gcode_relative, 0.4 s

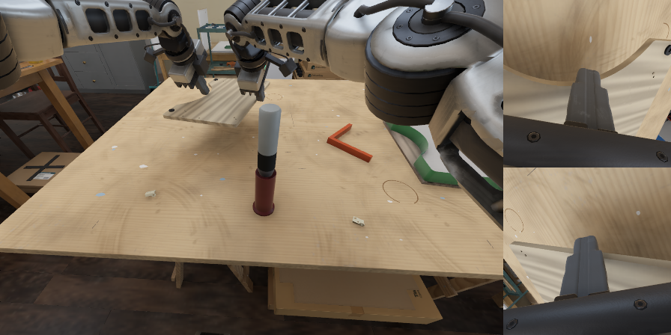R 658 18 138, 52 -13 -85, -82 22 -53, 0. L 698 186 136, 51 -14 -85, 82 -22 53, 0. Base. Head 4 42. Camera 124 6 350, 74 5 -67, 7 -100 0

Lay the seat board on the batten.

T1 G91 G1 X0.4 Y1.3 Z0.6
T2 G91 G1 X-0.7 Y-1.7 Z0.7
